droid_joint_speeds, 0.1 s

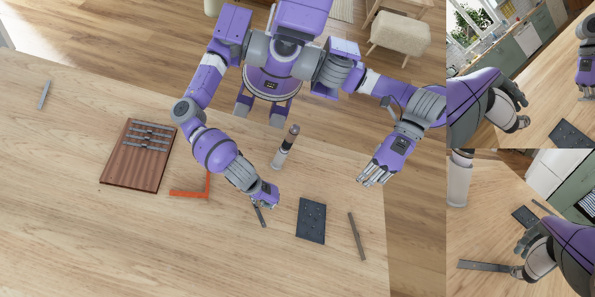R joints 100 12 -60 76 88 -81 -49, 525 73 55, 0 0 -100, -23 97 0, 21, tips 15 29 125, 24 65 126, 6 65 125, -10 40 66. L joints 135 82 -69 118 91 -72 20, 488 295 293, 16 -6 -98, -93 33 -17, 15, tips 15 -32 124, 24 -62 126, 6 -62 125, -10 -40 66. Torso joints 299. Base. Camera 982 -40 902, -59 -6 -81, -27 95 13

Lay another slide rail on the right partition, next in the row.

[0.11, -0.32, -0.03, -0.62, 0.24, -0.38, -1.03, 0.78, 0.000, 0.000, 0.000, 0.000, 0.000, 0.000, 0.000, 0.000, 0.000, 0.000, 0.000, 0.000, 0.00, 0.00, 0.00, 0.00, 0.00, 0.00, 0.00, 0.85, 0.000, 0.000, 0.000, 0.000, 0.000, 0.000, 0.000, 0.000, 0.000, 0.000, 0.000, 0.000, 0.000, 0.000, 0.000, 0.00]
